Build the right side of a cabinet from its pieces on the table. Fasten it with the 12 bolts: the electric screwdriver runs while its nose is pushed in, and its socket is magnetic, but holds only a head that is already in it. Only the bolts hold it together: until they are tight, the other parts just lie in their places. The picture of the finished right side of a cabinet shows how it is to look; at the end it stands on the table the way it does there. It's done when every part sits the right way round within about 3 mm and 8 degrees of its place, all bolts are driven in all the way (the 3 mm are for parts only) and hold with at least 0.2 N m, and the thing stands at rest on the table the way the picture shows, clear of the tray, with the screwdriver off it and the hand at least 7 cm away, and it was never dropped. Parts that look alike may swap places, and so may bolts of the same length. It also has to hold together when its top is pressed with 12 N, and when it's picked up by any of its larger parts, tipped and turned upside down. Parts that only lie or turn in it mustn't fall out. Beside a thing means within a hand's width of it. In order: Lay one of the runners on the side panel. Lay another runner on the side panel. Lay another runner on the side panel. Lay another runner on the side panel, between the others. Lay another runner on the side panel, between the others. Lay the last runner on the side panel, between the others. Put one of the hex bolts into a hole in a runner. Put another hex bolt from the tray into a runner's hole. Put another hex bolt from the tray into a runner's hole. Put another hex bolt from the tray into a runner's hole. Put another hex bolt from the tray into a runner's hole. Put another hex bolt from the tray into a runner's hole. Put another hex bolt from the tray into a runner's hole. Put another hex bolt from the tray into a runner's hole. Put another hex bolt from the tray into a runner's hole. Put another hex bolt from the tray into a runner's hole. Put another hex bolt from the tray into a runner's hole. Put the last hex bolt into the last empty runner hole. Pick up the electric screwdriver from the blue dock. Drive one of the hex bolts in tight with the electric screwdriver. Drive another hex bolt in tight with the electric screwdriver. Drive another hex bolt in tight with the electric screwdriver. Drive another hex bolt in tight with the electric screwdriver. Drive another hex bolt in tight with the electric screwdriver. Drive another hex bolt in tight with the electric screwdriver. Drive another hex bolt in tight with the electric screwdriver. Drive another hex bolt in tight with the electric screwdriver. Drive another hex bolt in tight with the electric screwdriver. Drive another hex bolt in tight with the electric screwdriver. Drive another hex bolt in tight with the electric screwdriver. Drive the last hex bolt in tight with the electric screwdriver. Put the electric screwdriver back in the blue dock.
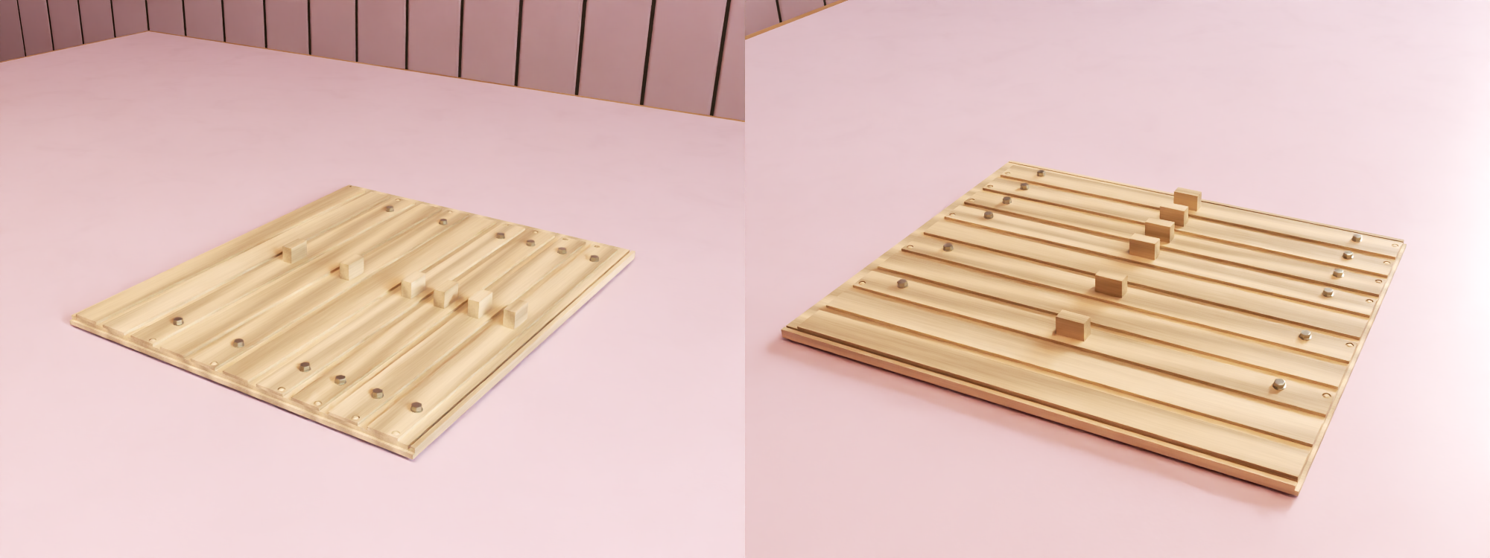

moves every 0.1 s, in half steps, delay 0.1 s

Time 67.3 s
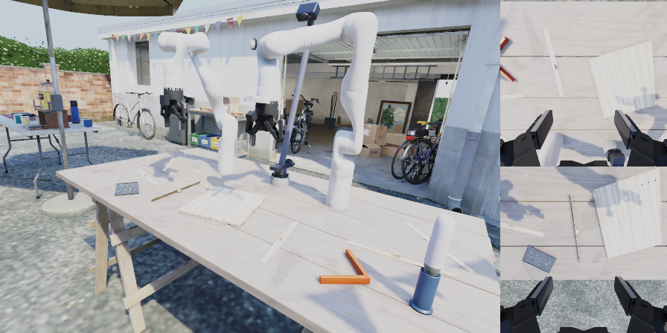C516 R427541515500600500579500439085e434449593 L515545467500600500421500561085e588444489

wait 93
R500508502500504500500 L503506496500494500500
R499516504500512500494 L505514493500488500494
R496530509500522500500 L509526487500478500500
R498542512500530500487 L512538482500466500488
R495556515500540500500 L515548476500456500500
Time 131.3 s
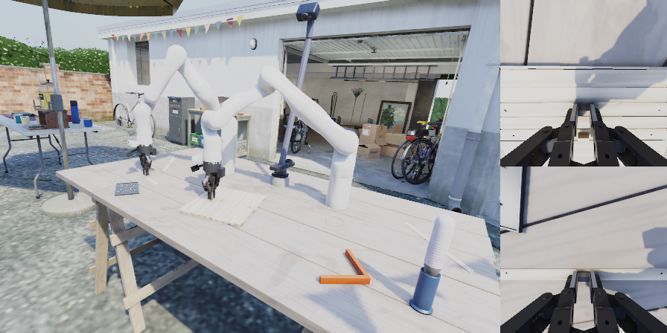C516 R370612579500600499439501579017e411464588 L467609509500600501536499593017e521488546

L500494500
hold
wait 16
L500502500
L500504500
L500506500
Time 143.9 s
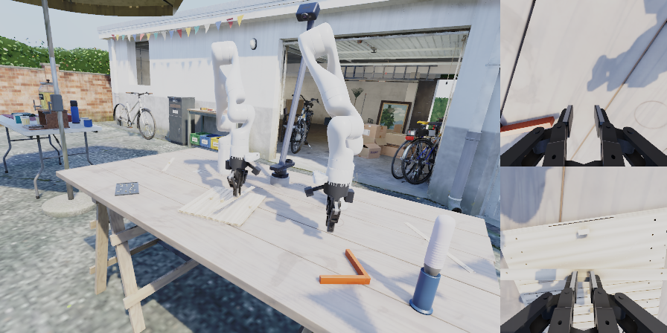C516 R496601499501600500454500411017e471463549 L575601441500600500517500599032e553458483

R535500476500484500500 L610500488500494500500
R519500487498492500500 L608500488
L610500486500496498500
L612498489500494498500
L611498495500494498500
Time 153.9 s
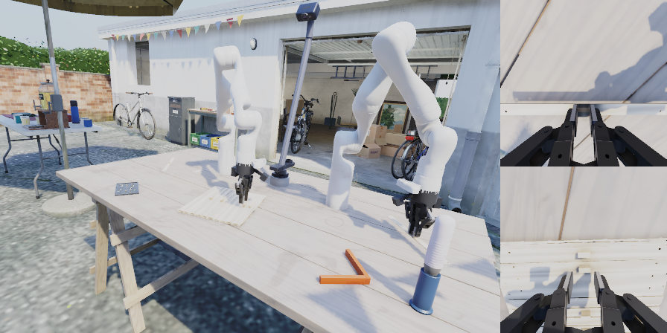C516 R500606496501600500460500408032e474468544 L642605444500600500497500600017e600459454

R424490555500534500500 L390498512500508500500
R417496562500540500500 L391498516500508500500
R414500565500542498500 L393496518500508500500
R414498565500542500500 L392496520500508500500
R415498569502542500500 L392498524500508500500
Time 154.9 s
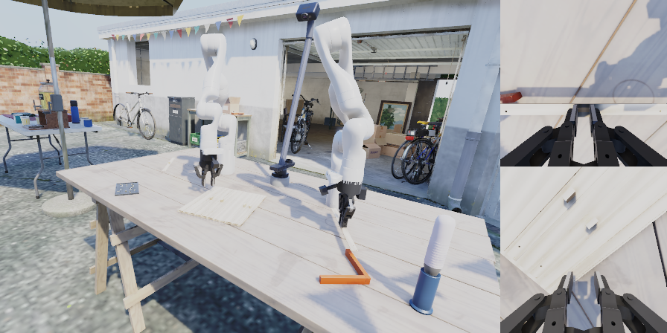C516 R458603529501600499409500458032e457453567 L584603453500600499512501599017e563453482

R426498578502542500500 L398496535502508502500
R426500579502544500500 L398496542502508502500
R425500581500544500500 L400498544500508502500
R425500583500542500500 L402498546500508500500
R427500584502542502500 L402498546500508500500e465516575
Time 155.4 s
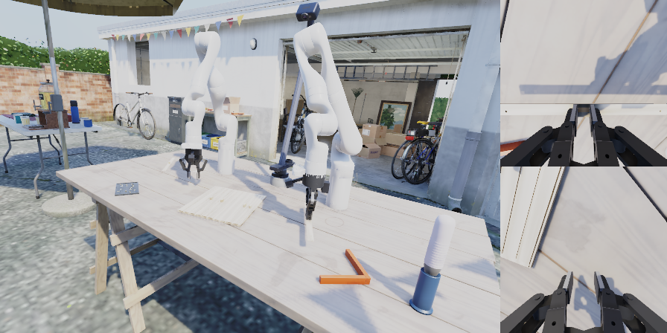C516 R437603550501600499400501497032e448449579 L557602462500600499518501598017e550455502

R433500587502544500500 L402496546502508502500
R440498590500544500500 L403498549502508502500
R442498591500542500500 L403496549500508502500
R444500591502542502500e480498539 L404496553500508500500
R446500593502544500500 L406496555502508500500
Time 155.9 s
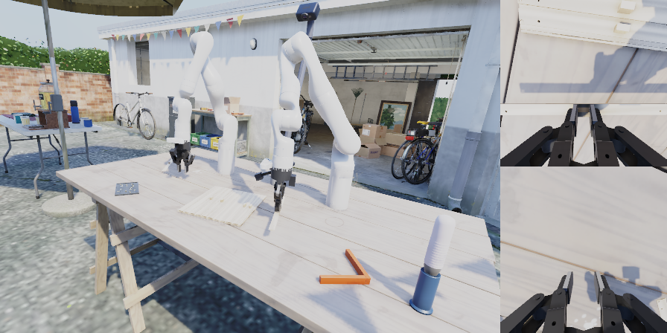C516 R419602573500600498407501536032e439448592 L530601474500600499525501597017e542459520

R445498595502544500500 L407500560502508500500
R444498593502542500500 L409500562500508502500
R446498593502542500500 L410498564500508502500e482530560
R446498593500544500500 L415496561500508502500
R447498594500544500500 L422498554502506500500
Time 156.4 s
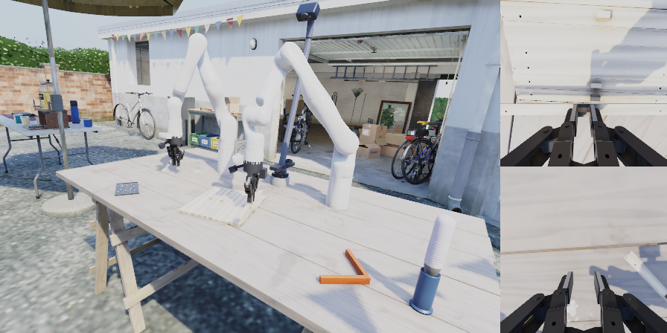C516 R404602598500600499428500569032e432448603 L505601489500600499532501595017e537466537

R451500597502542500500 L436500547502506500500
R457498598502542500500 L455500532
R460498600500542500500 L474498519
R462498603500542500500 L488500508
R464498601500540500500
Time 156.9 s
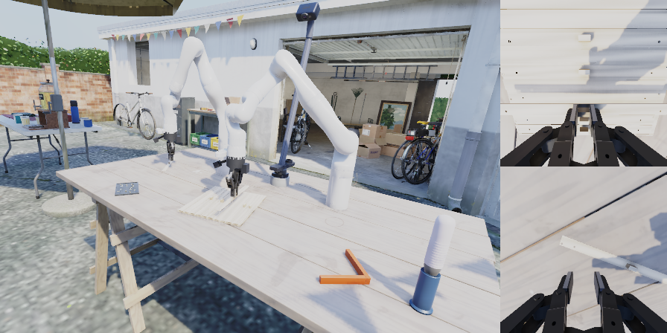C516 R390601624499600499461500592032e426450615 L490600500500600499536501593017e533472544

R467498589502536500500
R472500574502528500500
R480500549500520500500 L500498498
R488500530500512500500
R496500511
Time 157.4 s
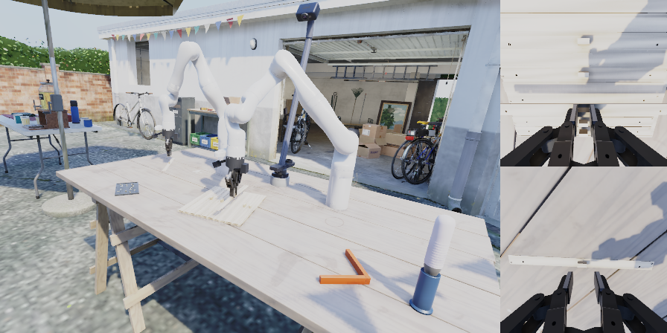C516 R382601645500600499489501599032e419454624 L490600500500600500536501593017e533472544

R497500504502502500500
hold
hold
hold
hold
hold
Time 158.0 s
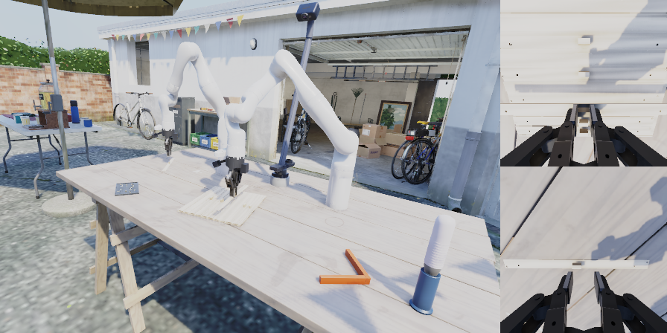C516 R382601647500600500492500600032e419455624 L490600500500600500536501593017e533472544

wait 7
R500504498 L500504500
R501510494 L500512500
R504518491 L500520500
R504526489 L500526500
R504532489 L500530500
R504534489500502502500 L500530500
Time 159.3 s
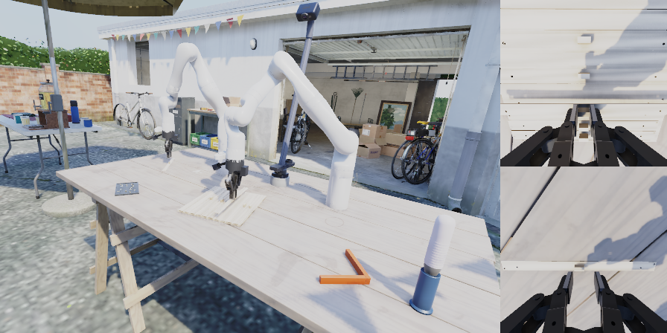C516 R382604645500600500492500600032e416456624 L490604500500600500536501593017e531473543

R503528493 L500522500
R503522496 L502514498
R500514498 L500506500
R502510498
hold
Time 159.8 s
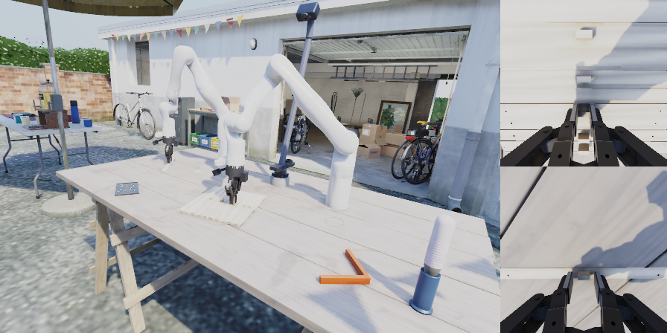C516 R383611643499600500493500600032e412459626 L490609500500600500536500593017e529476543

R500502500
R498500500500500500468 L500500500500500500500
hold
hold
hold
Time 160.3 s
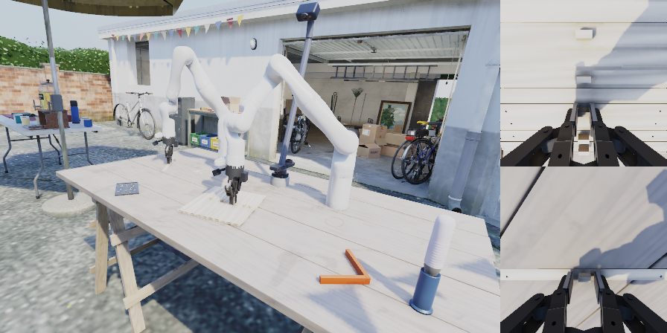C516 R383612643499600500493500600028e411460626 L490609500500600500536500593017e529476543

hold
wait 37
L500500500500500500515
R500494500 L500500500500500500513
R500488498
R504480489
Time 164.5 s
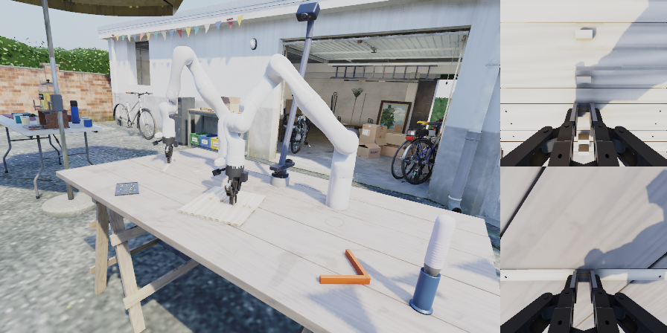C516 R383612643499600500493500600017e411459625 L490609500500600500536500593022e529476543

R509476475
R515478452500504500500 L500496500
R521482431500506500500 L500488500
R531490410500506498500 L505476493502498500500
R533492402502506500500 L515466485502496500500
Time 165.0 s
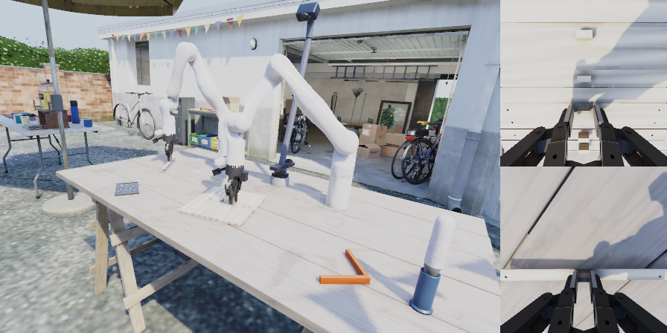C516 R386606634499600499495500600017e418455618 L490608500500600500536500593030e529475543

R536496397500506500500 L531460465500490502500
R538496397500508500500 L543458455501484504505
R544496398500508500500e534492427 L558460440501478504500
R548496399500506500500 L568460432501476504500
R551498402498506500500 L573460426501476504500
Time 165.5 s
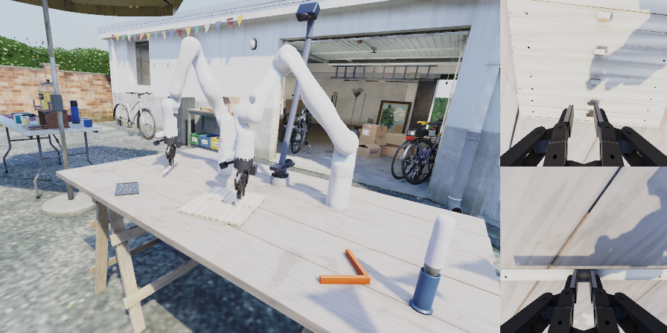C516 R397605607499600500502500600017e426451600 L499598491497600501525500597032e537466537

R555498405498508500500 L571460426501476506506
R557498405498508500500 L569462428501476506500e538466460
R557496405500506500500 L569462428501474504500
R556496407500506500500 L571462428499474504500
R557496405500508500500 L573462428499476504505
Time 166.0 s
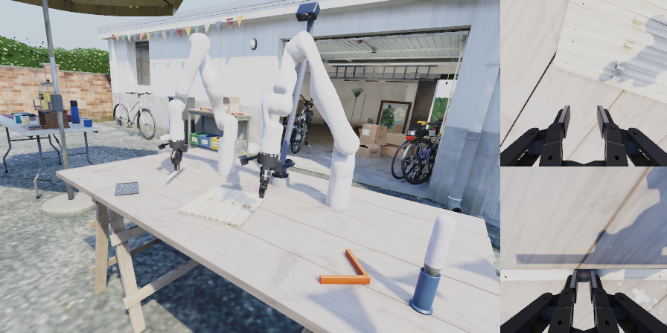C516 R412604582499600500509500600017e440450584 L519588472491600500503500600041e548456525

R557496405498508500500 L573462428499476504500
R560496408498506498500 L569462428499474506500
R566496413498506498500 L569462428499474506500
R569498413500506500500 L571462426499476504505
R571498418500508500500 L572462424497476504500
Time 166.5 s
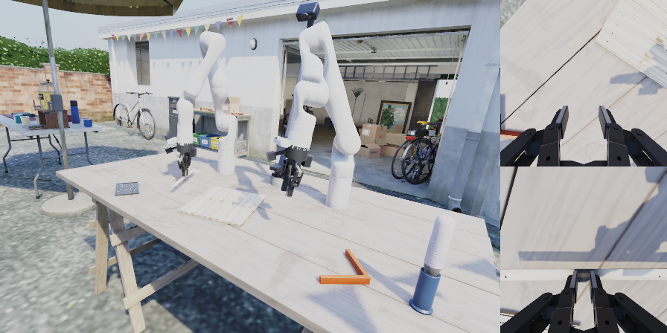C516 R428603558499600500516500599017e457451571 L538577453486599497479500598046e560449515

R573496418500508500500 L572462424497476506500
R575496419498506500500 L569462426497474506500
R576498421498506498500 L571462426499474504506
R575498419498508498500 L569462428499476504500e503502464
R573498416500508500500 L571462426497476506500
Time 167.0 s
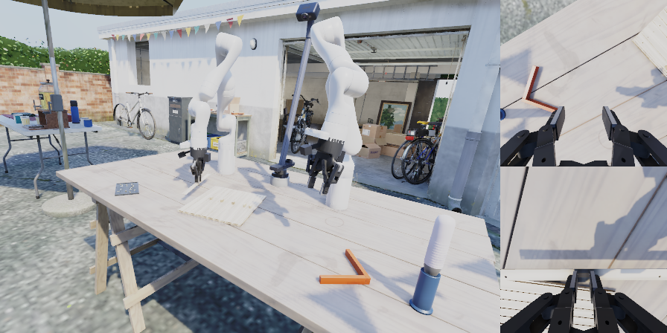C516 R448603537499600500522501597017e476453563 L558567434482598491458500591057e567446506

R576498421500506500500 L571464428497476506500
R577498425500506500500 L571462426497474506505
R581498428498508500500 L571462426497474506500
R586498431500508498500e566528484 L571462426495476503500
R590498436500506498500 L571462428495476503500
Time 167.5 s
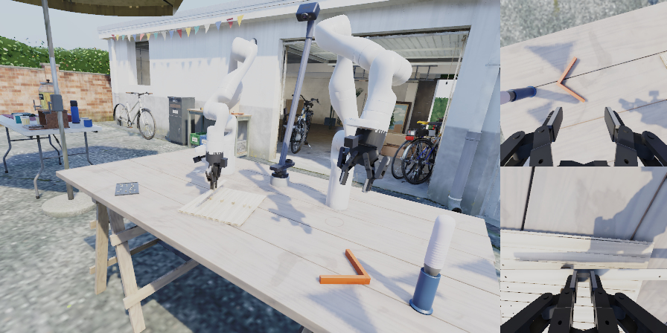C516 R469602516499600500529501596017e493459558 L578556415480597484438500578062e569447495

R587500437500506500500 L571462428495474505505
R578500442498506500500 L571462426495474505500
R567498450498506500500 L569462426495476503500
R548498462 L566466429495478503500e506522436
R533498476500502498500 L568472434495478503504
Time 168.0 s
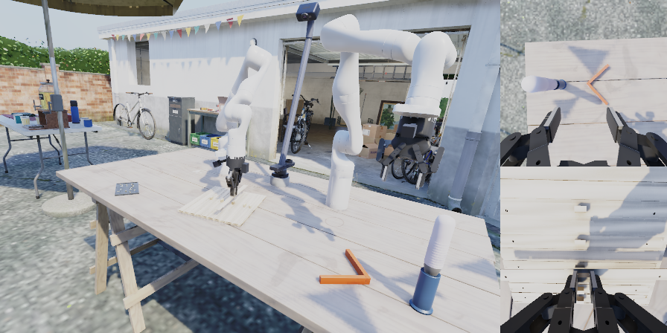C516 R491601501499600499535501594017e509466555 L597546396482595476422501562067e571451480

R514500488 L555486445495480503500
L540498461495486503500
L521508477498492502500
L512510488
L501510496
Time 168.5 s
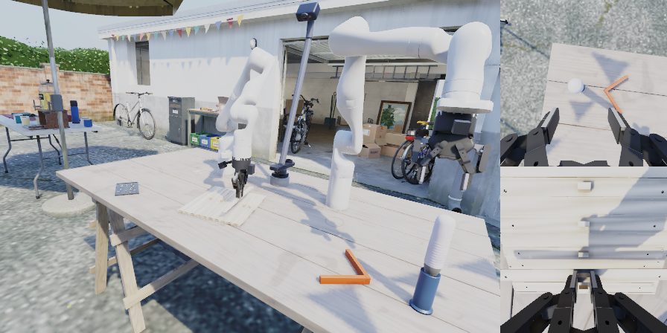C516 R496601498500600500536501593017e511468554 L610543384484594471413500550071e574456467

hold
hold
hold
L500500500
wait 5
R500506498
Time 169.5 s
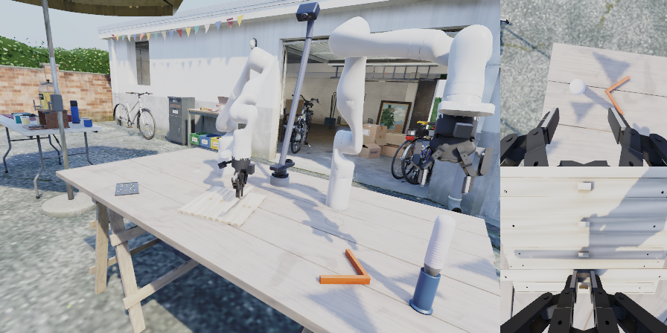C516 R496601498500600499536501593017e511468554 L610544383484594470413501550071e574456467

R500514500
R498524502
R498528502
R498530500502500500500
R500526500
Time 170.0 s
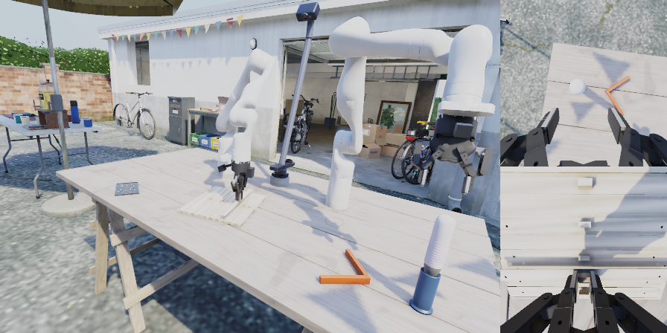C516 R495606498500600500536501593017e511470552 L610544383484594470413501550071e574456467

R502518500
R500512500
R500506500
R498504500
hold
hold
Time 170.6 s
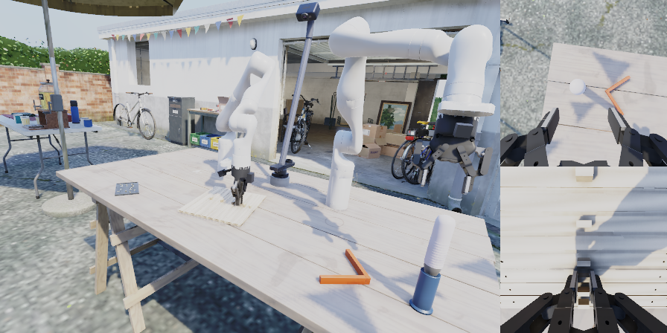C516 R496610498500600500536500593017e512473549 L610544383484594470413501550071e574456467

hold
hold
hold
hold
hold
hold
hold
hold
hold
R498502500500500500500
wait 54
R498502500500500500514
R498502500500500500513
hold
hold
hold
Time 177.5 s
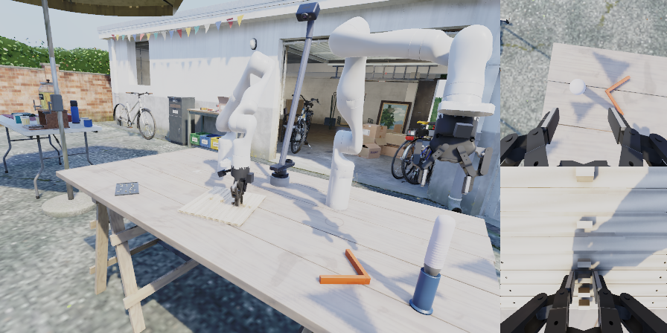C516 R495610498500600500536500593031e511473549 L610544383484594470413501550071e574456467

hold
hold
R500492500
R498486502
R491476504500498500500
R477474512500496500500
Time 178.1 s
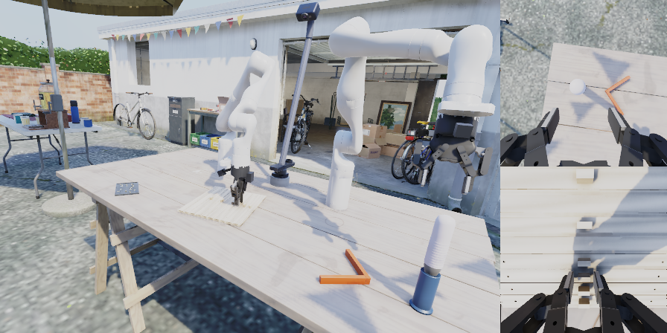C516 R495609498500600500536500593030e511472550 L610544383484594470413501550071e574456466

R454474516500490500500
R432478524500486500497
R414484533500484500500
R405490537500482500500
R399494538500480500500
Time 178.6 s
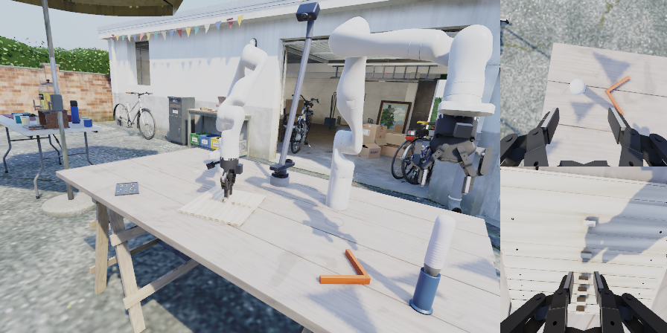C516 R482603503500600500527500596027e501465553 L610544383484594470413501550071e574456466

R400494536500478500496
R397494537500478502500
R397494537500480500500
R397494537500480500500
R397494537500480500497
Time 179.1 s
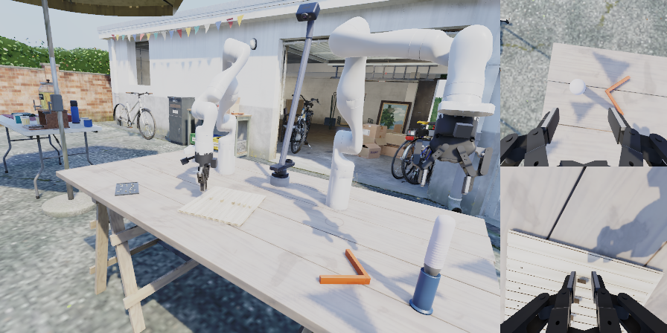C516 R454601512500600500507500600023e482460554 L610544383484594470413501550071e574456467

R401494536500480500500
R398494535500480502500
R399494538500480502500e439500509
R399494538500480500496
R399494538500480500500
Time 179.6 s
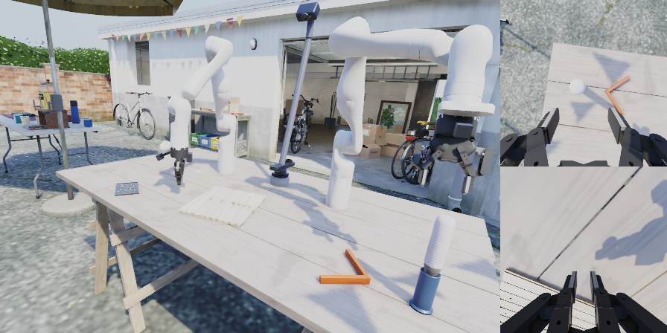C516 R427600521499600499488500599020e463458556 L610544383484594470413501550071e574456467

R399494538500480500500
R399494538500480500500
R397496537500480500495
R399498538500480500500
R401496536500480500500
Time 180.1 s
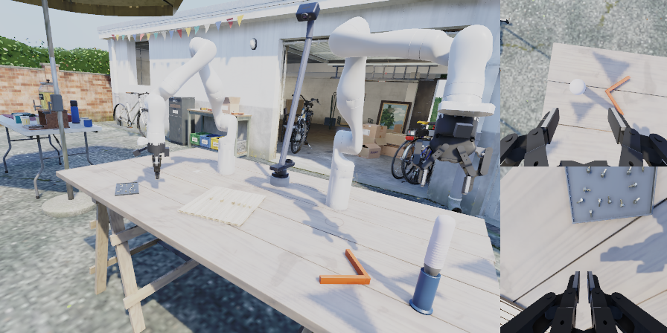C516 R399598531499600500470500595011e445460560 L610544383484594470413501550071e574456467

R410496534500482500500
R423496528500486500500
R447498520500490502500
R467500512500494502500
R485500503
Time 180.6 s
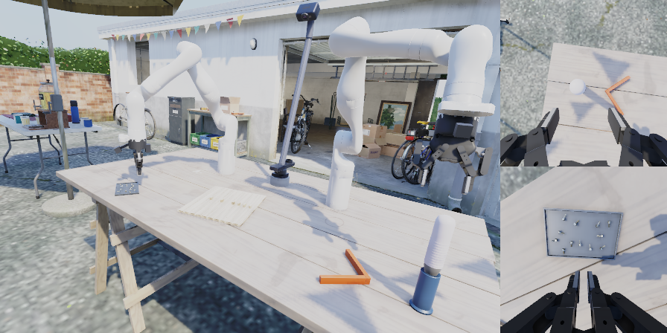C516 R378597538499600500456500590011e430464564 L610544383484594470413501550071e574456467

R496500501
hold
hold
hold
hold
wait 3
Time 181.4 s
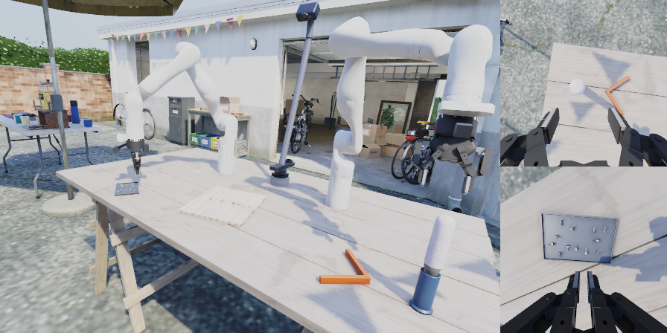C516 R376597539499600500455500589011e429464564 L610544383484594470413501550071e574456467

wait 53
R500500498
R500502492500506500500
R499504484500514500500
R499508473500522500500
R499512463500530502503
R498516457498536510500
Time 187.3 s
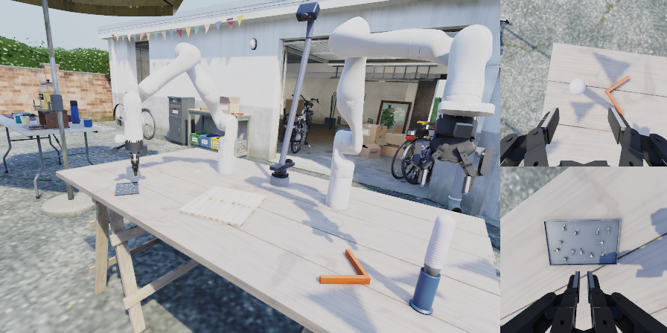C516 R376598534499600499466500594011e430465561 L610544383484594470413501550071e574456467

R496514455495536517500
R497512463495530528500
R495510471497526536500
R497506475498522542500
R496504481499518547500
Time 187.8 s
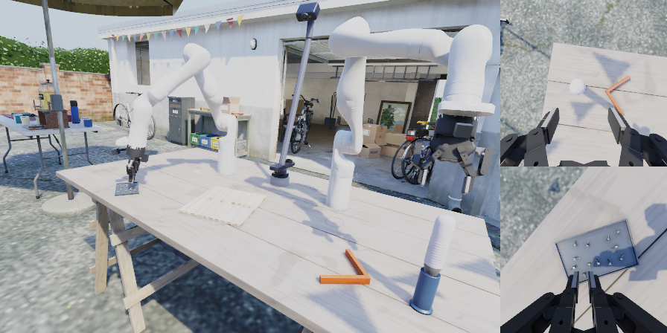C516 R375602525477597498494501600014e442468551 L610544383484594470413501550071e574456467

R497504483501514547500
R497502483504512545500
R496500487504510544500
R498500489504508542500
R498500491504508542500
